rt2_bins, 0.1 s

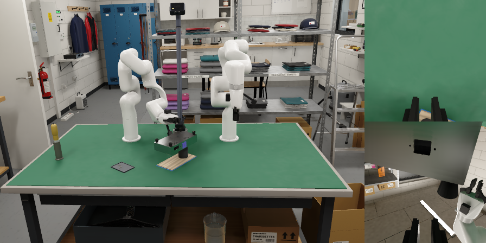R 280 3 206, 81 56 17, -55 83 -9, 14. L 402 344 270, 0 0 -100, 98 -18 0, 14. Camera 2058 201 797, -94 -8 -32, -8 100 -3

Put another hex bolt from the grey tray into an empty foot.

0 133 120 131 125 134 116 215 128 128 128 128 128 128 214
